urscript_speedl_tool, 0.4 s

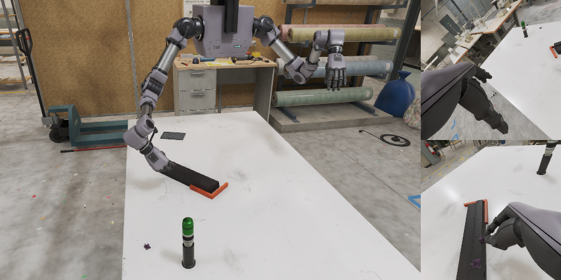R -167 711 1153, 38 69 61, 56 35 -75, 0, tips 14 41 124, 21 51 126, 5 44 69, -12 41 61, -27 38 55. L 557 371 1331, 0 100 0, 15 0 99, 96, tips 15 12 123, 26 -105 124, 5 -106 125, -16 -106 122, -40 -102 103. Base. Camera 831, 1 45 89, 100 -2 0

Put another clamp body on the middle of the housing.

speedl(in_tool([0.005, 0.036, 0.105, -0.06, 0.02, 0.08]), a=5) # right
rq_move(255) # right
set_thumb([0.000, 0.000, 0.000]) # right
set_index([0.000, 0.000, 0.000]) # right
set_middle([0.000, 0.000, 0.000]) # right
set_ring([0.000, 0.000, 0.000]) # right
set_little([0.000, 0.000, 0.000]) # right
speedl(in_tool([0.000, 0.000, 0.000, 0.00, 0.00, 0.00]), a=5) # left
rq_move(0) # left
set_thumb([0.000, 0.000, 0.000]) # left
set_index([0.000, 0.000, 0.000]) # left
set_middle([0.000, 0.000, 0.000]) # left
set_ring([0.000, 0.000, 0.000]) # left
set_little([0.000, 0.000, 0.000]) # left
set_base([0.000, 0.000, 0.000])
